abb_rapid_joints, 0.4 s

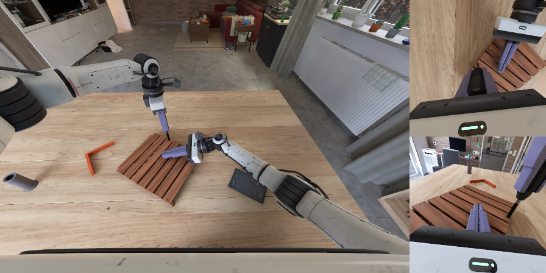R joints 40 2 -54 52 -72 52 -90, 485 177 51, -3 95 -32, 100 3 0, 2. L joints 90 24 -99 63 -86 82 -32, 582 178 141, -1 0 -100, -95 -32 0, 29. Torso joints 378. Base. Head 0 50. Camera 146 -1 582, 64 0 -77, 0 -100 0
T_ROB_R: MoveAbsJ [40.0,2.4,-54.2,51.6,-71.6,51.8,-90.1], vmax, fine, tool0;
T_ROB_R: g_MoveTo 1.8;
T_ROB_L: MoveAbsJ [90.1,24.1,-99.1,63.5,-85.9,82.1,-32.3], vmax, fine, tool0;
T_ROB_L: g_MoveTo 29.2;
Set_torso [377.7];
Set_base [0.0,0.0,0.0];
Set_head [-0.1,50.0];

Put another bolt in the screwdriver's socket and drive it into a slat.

T_ROB_R: MoveAbsJ [39.8,2.6,-54.7,51.8,-72.4,51.0,-89.4], vmax, fine, tool0;
T_ROB_R: g_MoveTo 0.0;
T_ROB_L: MoveAbsJ [93.7,28.2,-98.1,71.8,-85.0,85.1,-28.2], vmax, fine, tool0;
T_ROB_L: g_MoveTo 0.0;
